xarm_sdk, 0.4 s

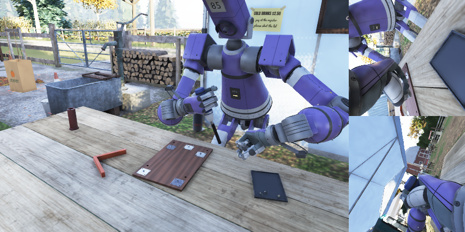R 457 105 294, -56 73 40, 81 58 8, 0, tips 35 64 103, 20 38 68, 6 37 67, -9 34 62. L 464 187 74, 47 -58 -66, 81 58 8, 0, tips 18 -41 106, 19 -53 107, 7 -44 64, -10 -42 57. Base. Camera 1186 430 498, -77 -54 -35, -58 82 0
right.set_servo_cartesian([456.8, 105.4, 294.0, 11.9, -66.0, -65.2])
right.set_gripper_position(0)
right.move_thumb(34.8, 63.9, 102.6)
right.move_index(20.1, 37.8, 67.9)
right.move_middle(5.7, 36.8, 67.5)
right.move_ring(-9.3, 33.5, 61.9)
left.set_servo_cartesian([464.2, 186.8, 74.2, 173.5, 48.3, 120.5])
left.set_gripper_position(0)
left.move_thumb(17.9, -40.6, 105.6)
left.move_index(19.0, -53.4, 106.9)
left.move_middle(6.8, -44.5, 64.1)
left.move_ring(-10.1, -42.4, 57.0)
base.move(0.0, 0.0, 0.0)

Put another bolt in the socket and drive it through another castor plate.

right.set_servo_cartesian([471.1, 125.0, 291.0, 10.9, -65.0, -64.9])
right.move_thumb(34.5, 65.8, 101.9)
right.move_index(20.9, 45.0, 57.5)
right.move_middle(4.7, 43.8, 58.5)
right.move_ring(-10.0, 44.4, 53.8)
left.set_servo_cartesian([474.4, 161.2, 76.0, 168.9, 61.8, 103.8])
left.move_thumb(18.0, -43.3, 104.2)
left.move_index(20.0, -50.5, 104.9)
left.move_middle(6.8, -44.3, 64.7)
left.move_ring(-10.1, -42.4, 56.9)
